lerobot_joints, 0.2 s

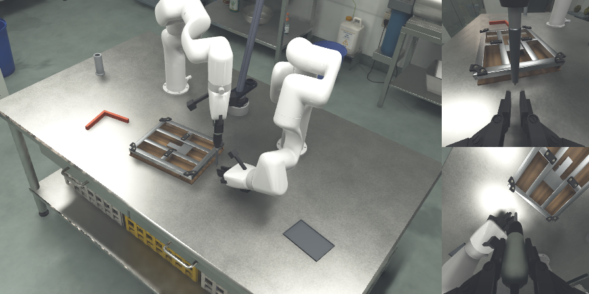R joints 54 33 6 66 -3 81 103, 401 203 1022, 1 1 -100, -70 -72 -1, 31. L joints -27 23 9 137 58 72 -159, 404 244 815, -8 -91 -41, -100 9 0, 14. Camera 1370 960 1989, -60 -46 -66, -63 78 3
{"right_j1.pos": 53.7, "right_j2.pos": 33.3, "right_j3.pos": 5.8, "right_j4.pos": 65.7, "right_j5.pos": -3.3, "right_j6.pos": 80.6, "right_j7.pos": 103.5, "right_grip.pos": 35, "left_j1.pos": -26.9, "left_j2.pos": 23.3, "left_j3.pos": 8.8, "left_j4.pos": 137.1, "left_j5.pos": 58.0, "left_j6.pos": 72.1, "left_j7.pos": -159.4, "left_grip.pos": 16}

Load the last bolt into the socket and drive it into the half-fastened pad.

{"right_j1.pos": 53.9, "right_j2.pos": 33.8, "right_j3.pos": 5.8, "right_j4.pos": 62.8, "right_j5.pos": -3.4, "right_j6.pos": 83.1, "right_j7.pos": 103.4, "right_grip.pos": 0, "left_j1.pos": -28.9, "left_j2.pos": 23.9, "left_j3.pos": 6.9, "left_j4.pos": 134.6, "left_j5.pos": 54.6, "left_j6.pos": 74.9, "left_j7.pos": -158.8, "left_grip.pos": 16}
